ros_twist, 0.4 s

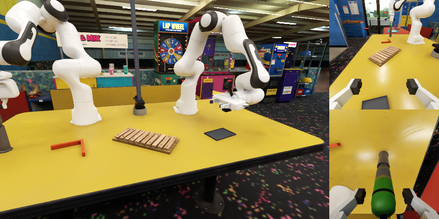R 334 -657 204, -2 0 -100, 0 -100 0, 66. L 450 339 172, 0 -99 -11, -100 0 0, 80. Camera 1155 -174 401, -91 29 -30, 30 95 1

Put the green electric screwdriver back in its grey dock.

right_twist: {linear: {x: 0.000, y: 0.000, z: 0.012}, angular: {x: 0.00, y: 0.00, z: 0.00}}
right_gripper: {position: 0.066}
left_twist: {linear: {x: 0.000, y: 0.000, z: 0.000}, angular: {x: 0.00, y: 0.00, z: 0.00}}
left_gripper: {position: 0.080}
